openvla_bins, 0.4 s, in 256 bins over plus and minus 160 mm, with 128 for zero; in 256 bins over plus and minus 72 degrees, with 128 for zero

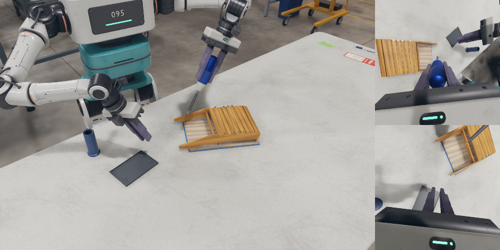R -150 41 1066, 41 60 69, 84 5 -54, 15. L 61 -172 1096, -39 84 37, -86 -19 -47, 37. Base. Camera 809, 0 -77 -63

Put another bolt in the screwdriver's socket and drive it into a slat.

111 163 112 98 87 110 31 177 114 149 142 129 109 54 128 128 128
